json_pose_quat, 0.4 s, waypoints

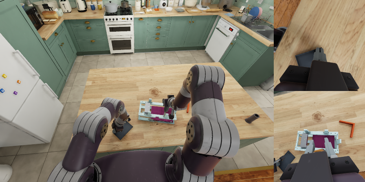R 487 -263 265, 64 -1 -77, -1 -100 1, 35. L 397 141 20, -12 41 -90, 96 28 0, 2. Base. Camera 19 -7 955, 64 -6 -76, -9 -100 0
{"right": {"position": [0.487, -0.263, 0.265], "rotation": [0.006, 0.941, -0.004, 0.338], "gripper": 0.035}, "left": {"position": [0.397, 0.141, 0.020], "rotation": [0.175, -0.587, -0.779, -0.131], "gripper": 0.002}, "base": [0.000, 0.000, 0.000]}

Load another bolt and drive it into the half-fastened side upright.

{"right": {"position": [0.486, -0.262, 0.261], "rotation": [0.003, 0.941, -0.006, 0.339], "gripper": 0.026}, "left": {"position": [0.397, 0.141, 0.021], "rotation": [0.173, -0.587, -0.780, -0.131], "gripper": 0.000}}
